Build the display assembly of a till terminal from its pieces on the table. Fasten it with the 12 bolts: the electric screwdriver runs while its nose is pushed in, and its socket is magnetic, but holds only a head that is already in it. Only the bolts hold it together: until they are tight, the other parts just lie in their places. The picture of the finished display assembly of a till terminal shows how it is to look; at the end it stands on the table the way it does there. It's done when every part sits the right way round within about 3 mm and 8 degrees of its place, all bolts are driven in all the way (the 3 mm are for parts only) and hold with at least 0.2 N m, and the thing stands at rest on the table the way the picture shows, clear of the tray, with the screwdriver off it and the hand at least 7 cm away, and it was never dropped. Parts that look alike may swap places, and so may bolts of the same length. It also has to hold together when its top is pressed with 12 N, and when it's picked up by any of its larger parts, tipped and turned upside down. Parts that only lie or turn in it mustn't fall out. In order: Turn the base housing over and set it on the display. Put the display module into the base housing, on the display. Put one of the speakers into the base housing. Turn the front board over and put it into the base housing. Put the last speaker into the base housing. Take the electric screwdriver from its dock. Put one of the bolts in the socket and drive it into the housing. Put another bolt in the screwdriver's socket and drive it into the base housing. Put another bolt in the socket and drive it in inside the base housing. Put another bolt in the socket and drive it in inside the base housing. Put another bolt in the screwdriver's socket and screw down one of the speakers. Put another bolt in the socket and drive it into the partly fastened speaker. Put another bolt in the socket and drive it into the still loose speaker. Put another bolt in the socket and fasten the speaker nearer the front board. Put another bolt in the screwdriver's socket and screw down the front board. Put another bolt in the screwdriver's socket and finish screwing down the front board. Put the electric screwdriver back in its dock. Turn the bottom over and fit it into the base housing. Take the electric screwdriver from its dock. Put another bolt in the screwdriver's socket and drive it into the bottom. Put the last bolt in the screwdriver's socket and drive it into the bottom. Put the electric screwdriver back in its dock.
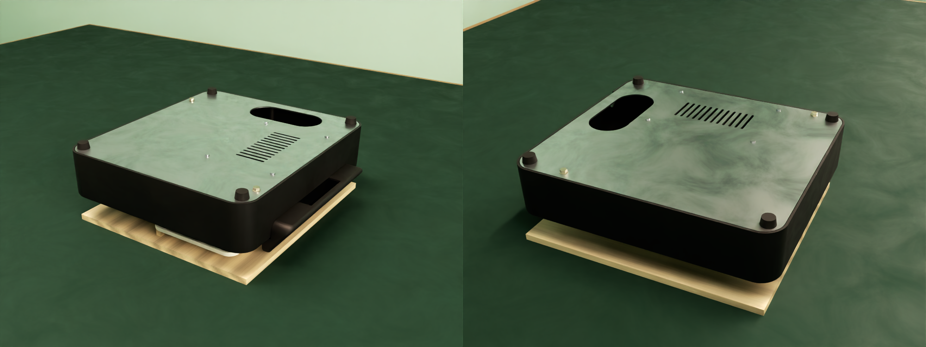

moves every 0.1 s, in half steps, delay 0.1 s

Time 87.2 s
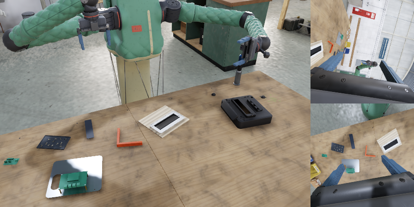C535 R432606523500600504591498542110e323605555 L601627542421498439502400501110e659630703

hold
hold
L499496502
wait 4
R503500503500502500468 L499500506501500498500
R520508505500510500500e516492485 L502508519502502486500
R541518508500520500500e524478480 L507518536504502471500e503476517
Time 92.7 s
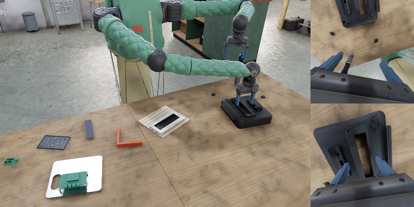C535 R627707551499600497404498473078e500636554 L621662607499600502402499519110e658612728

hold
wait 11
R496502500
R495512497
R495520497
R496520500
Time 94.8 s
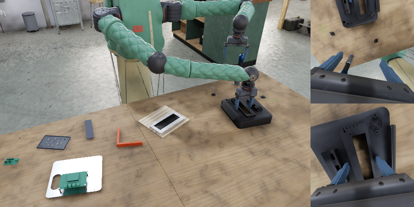C535 R627714550499600497404498473078e500639554 L621662607499600502402499519110e658612728

R497498501501500498460
R496496500500502500460
R497496501500500500490
R497494501500500500490
R497486501500500500490
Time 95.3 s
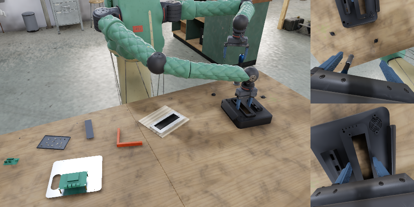C535 R627714550499600497404499474060e500640554 L621662607499600502402499519110e658612728

R497474501
R497470503
R497470503
R497478501
R497484501
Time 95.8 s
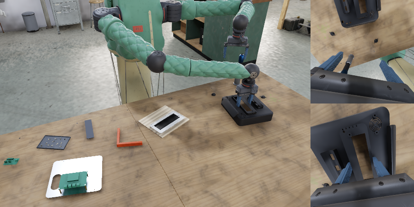C535 R627709550499600498404499474060e499637553 L621662607499600502402499519110e658612728

hold
hold
hold
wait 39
R497494501
R497476501
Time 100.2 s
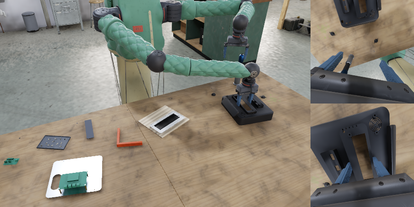C535 R627708550499600498404499474060e499636553 L621662607499600502402499519110e658612728

R494454499500500496500
R482436492500496487500
R466428482502494477500
R456434475506492468500
R449450472508488459500e395534445 L496496498500500500460
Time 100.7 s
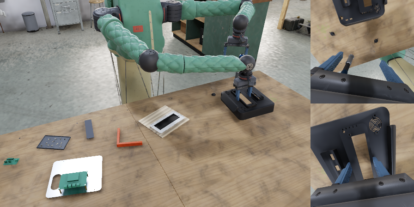C535 R621693547516599499406515470060e484632541 L621662607499600502402499519110e658612728

R445458470505488456500 L491492485498502510460
R444462470502490457500 L483486466496504522460
R444464470502490457500 L474478442494504537460
R445460470502488457500 L465470422491504549460
R442458469501490454500 L461464409490506555473
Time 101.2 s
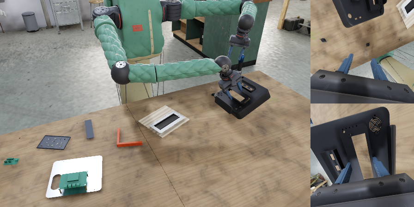C535 R606683538554584505424551461060e449643529 L615658595473596498406474522031e659612720

R440458468499490453500 L460458406488506559500
R440456468499492453500 L457456407486506559500
R441454470499492455500 L459456408487504558500
R443456471497492454500 L461456407487504558500e500530414
R444456470497494454500e419560518 L463454408484504559500
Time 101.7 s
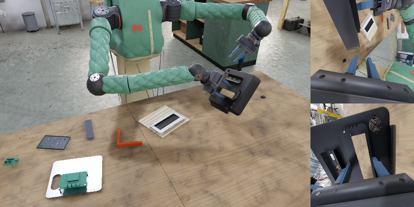C535 R591671530583554510455577454060e419658528 L604647569427568492434432532026e660617701

R439456470497494454500 L464450406484504559500
R436452471497496454500 L465450409484502559500
R438462471497496454500 L464456411485502557500
R439456470495498454500 L465452409485502557500
R450462475497500463500 L456458424487500547500
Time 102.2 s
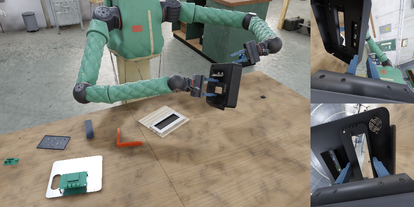C535 R576661522597519513490586450060e401672535 L596635545403523488474414544026e658626683

R461472480497500472500 L443470443490498535500
R474478490498500479500 L443480465494500522500
R483486494500500487500 L452490484498500510500
R492490498 L467494496
L480498500
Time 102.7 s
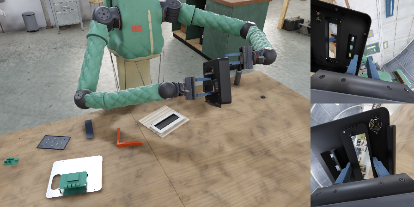C535 R568656517599499512507585448060e397689546 L583630533401499488494413549026e653637669

L488498501
hold
hold
hold
hold
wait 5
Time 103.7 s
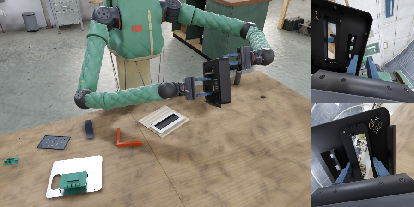C535 R568656517599500512507585448060e397689546 L582630533401499487494413549026e653637668

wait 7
L491496500
L480494500
L471492500500498500500
L468494498
L466496497
L464496497
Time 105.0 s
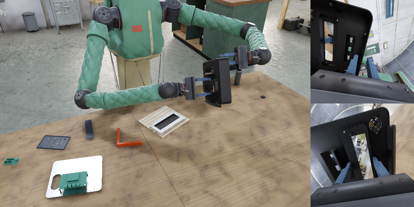C535 R568656517599500512507585448060e397689546 L577629533401499487494413549026e653638668

L467496496
L469496496
L474496499
L480496500
L487496499
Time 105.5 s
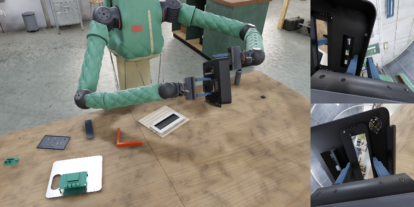C535 R568656517599500512507585448060e397689546 L569629532401499487494413549026e652639665

hold
hold
L497498503501500498474
hold
hold
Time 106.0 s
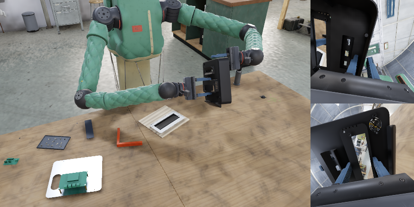C535 R568656517599500512507585448060e397689546 L568629531401500487494413549026e652639664

L497496501
R497494503499500497500
R497494503
hold
hold
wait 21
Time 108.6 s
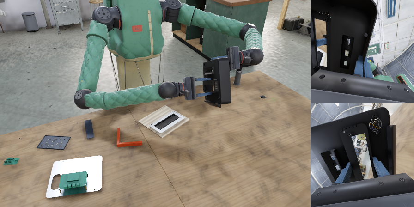C535 R568656517599500512506585448060e397689545 L568629531401501486493413549002e652639664

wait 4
R497496503499498497520
hold
hold
R499496502500500500500 L497494503497500501500
R488496501
R468496498
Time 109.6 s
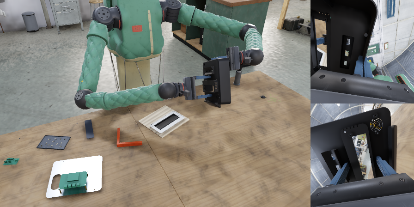C535 R568656517599499512507585448080e397689546 L568629531401500486493413549002e652639664

R444498496 L496496500
R424502493500500504500
R412508495500500509500 L506498505499500497500
R407516501500500515500 L526502510498500495500e502492501
R406524512501500522472 L517518515497500488500
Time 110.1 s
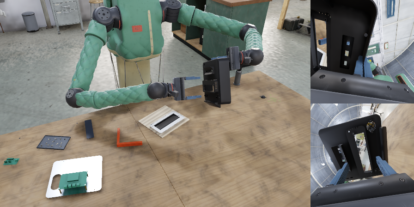C535 R549657516599504512502586449080e376685548 L570630532401501487492413549002e653638666

R405528515503500526500 L476540518497502474500
R405532515503500528500 L442554520496502465500
R401534514502500529500 L430554518493502462500
R400534516502500529500 L428554517495502463500
R402534516502500529500 L430550518494504464500
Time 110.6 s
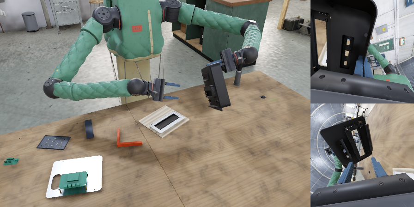C535 R526666519596527511482585450052e354671549 L562641536404525487472419552002e653633666

R405534515501502531500 L432552519494504464500e493470464
R403532515501502531500 L432554519495504463500
R403532515502502529500 L432552519497506463500
R401532514502504529500 L432554519497506463500
R405532515501504531500 L433552517496506465500
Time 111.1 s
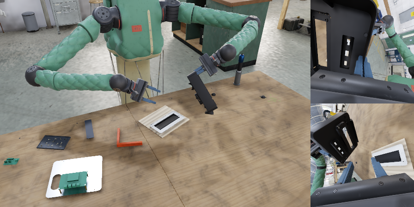C535 R499676523585552510458577452052e332655556 L542657541418556489449435556002e652624658

R405532515501502531500 L434550518496508465500
R405530515502504529500 L436550519497508463500e470458427
R403530515500504529500e458460529 L438550520497508463500
R403530515499504530500 L438546520499508464500
R402528516499504530500 L436546519499508464500
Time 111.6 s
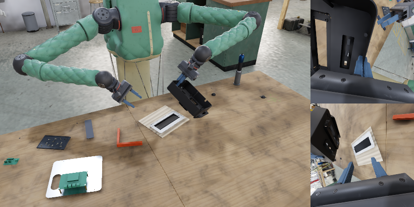C535 R472686527568573507436563455052e316642566 L524673545440580493434456560002e645612641

R406532518500504529500 L438550520499508464500
R407528516499506530500 L440546521499510464500
R404528517499506530500 L438546520500510462500
R402530516499506530500 L436548519502510463500
R399530517497506530500 L436548519501510465500
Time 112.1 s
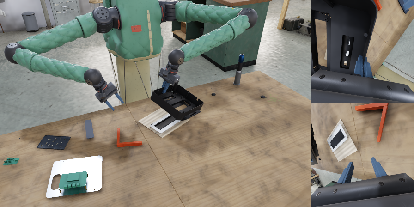C535 R445694531545589504419542458052e305630577 L506687550470595497428479566002e628602616

R401526518497506530500 L439552518502510468500
R404524517497506530500 L450554517502508472500
R403526515497506530500 L465562514501506478500
R407526514497506530500 L481558509500504487500
R411524516496506527500 L491548505499502493500e464524472
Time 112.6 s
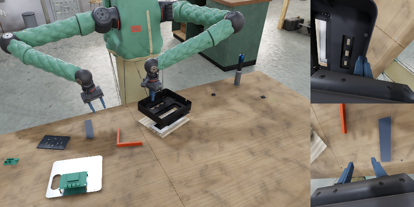C535 R414704535516599499408515463052e295618590 L491706554498600501430498571002e602603592

R425518514496506522500e489482519 L498532504
R449510510497504516500 L501516503
R468508507499502511500 L501508503
R480500504499500506500 L500496500
R491502505498500504500
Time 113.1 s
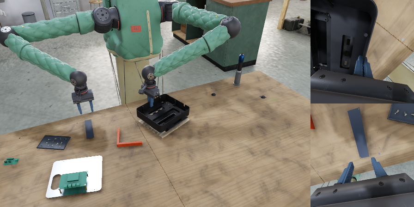C535 R398708537500600497406499467052e292613595 L490713554500600501430499572002e600606591

hold
hold
hold
hold
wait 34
L504502502499500497500
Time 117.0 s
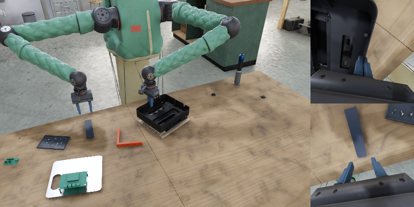C535 R398709537499600496406498467052e292613595 L490713554500600501430499572002e601606591

L505508503
L504508502
L504506502496500498500
L503504503
L503504503
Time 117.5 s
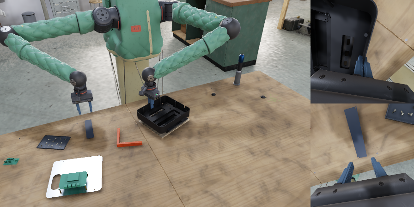C535 R398709537499600496406498467052e292613595 L491716554501600501430500572002e600608591

Le488500492
Re504508491
hold
hold
R500492500500500500500
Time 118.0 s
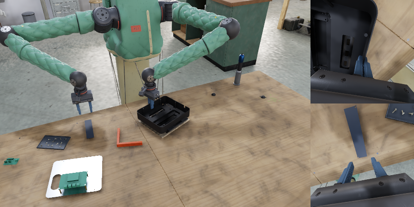C535 R398709537499600496406498467052e292614595 L491716554501600500430501572002e600608590

hold
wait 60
L501496503498500499518
hold
hold
hold
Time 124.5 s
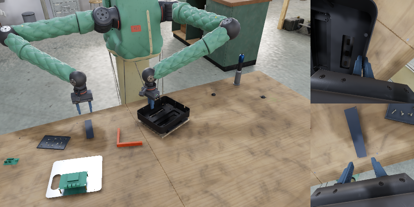C535 R398709537499600497406498467052e292613595 L491716554501600500430501572020e600608591

hold
hold
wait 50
R501506503 L501486503
R501520503 L501464503
R501532503 L504442502500498500500e501466503
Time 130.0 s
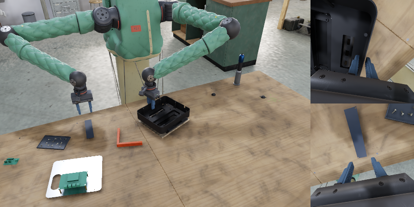C535 R398710537499600497406498467052e293614594 L491714554501600500430501572020e601606591

R501540503 L509426504502496501500
R501538503 L531426510500488500500
R503528503 L562448518500476500500
R503516503 L587472522500466500520e565484554
R501510503 L596492525500464500500
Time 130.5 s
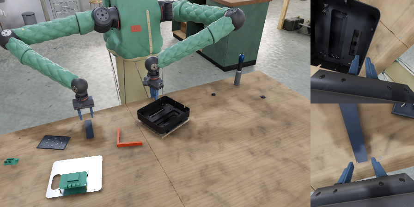C535 R398720537499600497406498467052e294618592 L501698556501600500421501562020e612595601

R499504502 L599502524500462500500
R499500502 L600504522500462500500e566504566
L599506524500462500500
L601504525500460500500
L602506527500460500500e559508578
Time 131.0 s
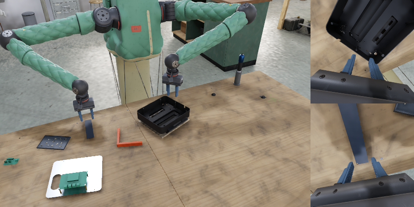C535 R398722537499600497406498467052e294618592 L529700562500600500404500529040e632596622

L601506525500462500500
L597506523500462500500e549508575
L601506525500460500500
L597504523500462500500e542508577
L600504522500462500500
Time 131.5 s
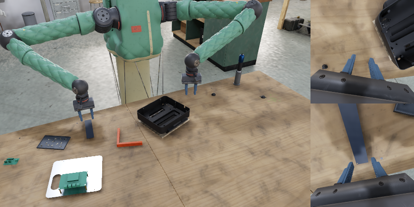C535 R398721537499600496406498467052e294618592 L554702568500600500400500495040e645597642

L597504523500462500500e533508577
L600506526500462500500
L601504525500462500500e527510576
L598504526500462500500
L600508526500460500500
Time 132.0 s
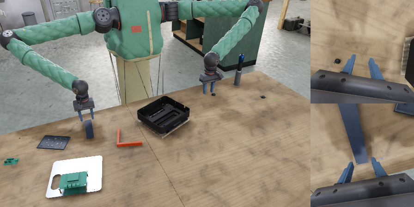C535 R398721537499600497406498467052e294618592 L582703574499600500408499460040e655600666

L600508526500460500500e515512567
L602504523500462500500
L602504523500462500500
L599506524501462498500
L601502525501462498500e503506550
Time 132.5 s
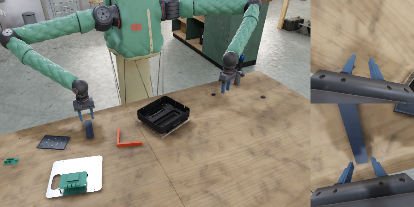C535 R398722537499600497406498467052e294617592 L610706581498600500430498429040e659603688

L603504525500460500500
L599504524500460500500
L601502525500462500500e502504534
L601506525500462500500
L599508524499462497500
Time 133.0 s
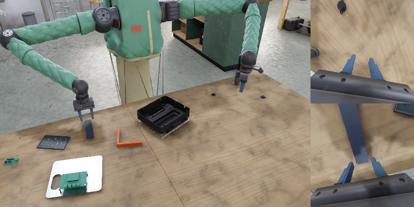C535 R398721537499600496406498467052e294617592 L641707589498600499465499407040e660605706

L597510523501462498500
L596504522500462500500
L589502521498464499500e498500508
L577502520501470498500
L551498513501480498500
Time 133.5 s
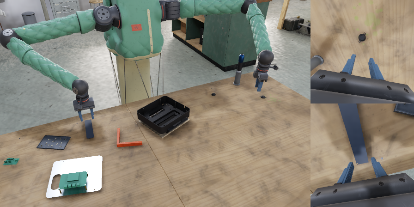C535 R398722537499600496406498467052e294618592 L667710595498600499499499400040e660607712

L533498509500486500500
L520498505500492500500
L510496502
L504496502499498497500
hold
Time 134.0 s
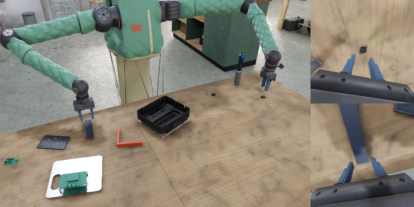C535 R398721537499600496406498467052e294618592 L674710597498600499509499400040e660607713

L497498501500500500500
hold
hold
L499496502
hold
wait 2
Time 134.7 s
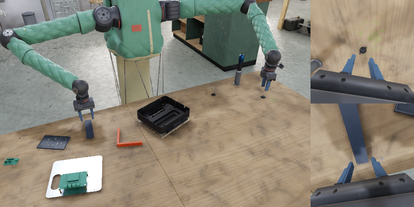C535 R398721537499600496406498467052e294618592 L674710596499600499509499400040e660607713

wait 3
R500506500
R501514498
R501514498
R500512500
hold
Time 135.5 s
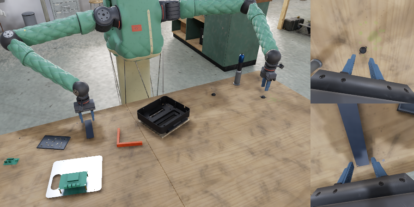C535 R398725537499600497406498467052e295620591 L674710596499600499509499400040e660607713

hold
R497498501500500500492
hold
hold
hold
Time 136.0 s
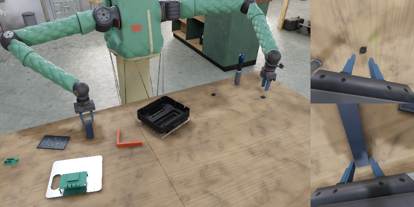C535 R398725537499600497406498467044e295620591 L674710596499600499509499400040e660607713

R499498502500500500496
hold
R499498502500500500496
hold
R500498500500500500490
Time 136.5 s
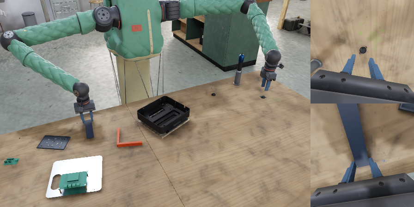C535 R398725537499600497406498467039e295620591 L674710596499600499509499400040e660607713

R500498500500500500490
R499498502500500500490
R497488501
R497478501
R499474502
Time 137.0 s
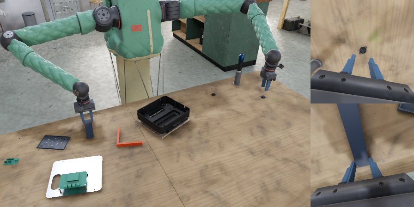C535 R398723537499600497406498467038e295619591 L674710596499600499509499400040e660607713

R501476503
R499482502
R499488502
hold
hold
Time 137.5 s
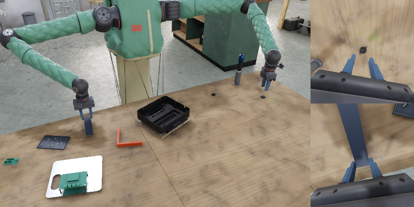C535 R398719537499600497406498467038e294618592 L674710596499600499509499400040e660607713

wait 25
R499492502
R499474502
R500454500
R500434500
R500418500
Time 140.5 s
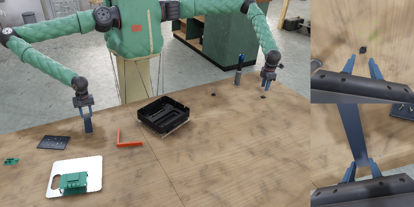C535 R398714537499600497406498467038e293616593 L674710596499600499509499400040e660607713

R506414501500496500500
R513412500500492500500
R525416498500486500500
R537424495499478502500
R550430492499470502500
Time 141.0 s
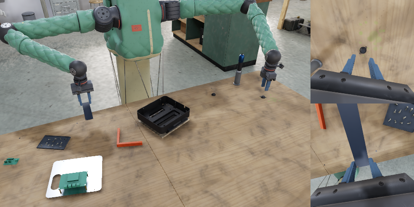C535 R402691536499600496408498461038e292611595 L674710597499600499509499400040e660607713

R564436490499464502500
R577452487499456502500e553558419
R588464486499450502500
R590478487499450502500
R592488487499448502500e580560407
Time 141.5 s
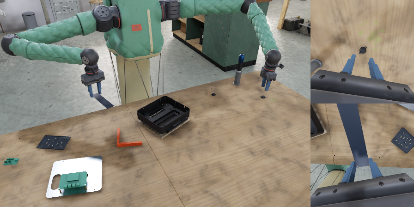C535 R421677533499600495429496430038e303623578 L674710596499600499509499400040e660607712

R590494486499448502500
R590496486497450501500
R589498488499450502500
R587498487499448502500 L497496503
R590496486499448502500
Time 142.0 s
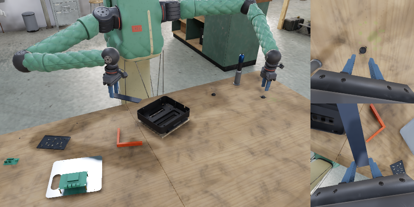C535 R446675529499600495471494404038e325637556 L674710596499600499509499400040e660608713

R588496486498450504500
R590498486498448504500
R590500487501448503500e595492443
R587498487501448503500e590472444
R588498486499450502500 Le502496481
